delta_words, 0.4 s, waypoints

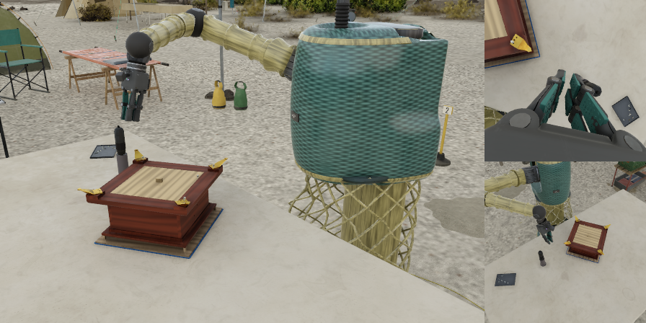R -378 409 1444, -18 97 -19, -72 0 70, 12. Base. Camera 661, 0 37 93, 100 1 0

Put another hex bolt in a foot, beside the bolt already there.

R left 105 down 17 away 127 tipnear 6 cw 4 tipleft 6 B500500500
